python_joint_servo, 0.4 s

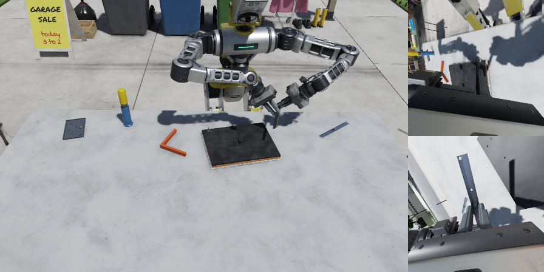R joints 95 24 -103 119 -121 42 135, 386 88 141, 28 63 -73, -31 -66 -69, 14. L joints 77 63 -84 115 -56 69 18, 330 129 132, -29 -64 -71, 30 64 -71, 4. Torso joints 337. Base. Camera 1444 -389 978, -74 11 -66, 14 99 0
right.servo_j([1.660, 0.415, -1.794, 2.075, -2.108, 0.739, 2.359])
right.gripper.move(0.014)
left.servo_j([1.341, 1.097, -1.473, 2.015, -0.977, 1.199, 0.317])
left.gripper.move(0.004)
torso.move(0.337)
base.move(0.000, 0.000, 0.000)

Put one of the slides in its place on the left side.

right.servo_j([1.660, 0.415, -1.793, 2.075, -2.106, 0.740, 2.359])
right.gripper.move(0.000)
left.servo_j([1.341, 1.098, -1.473, 2.015, -0.977, 1.199, 0.317])
left.gripper.move(0.000)
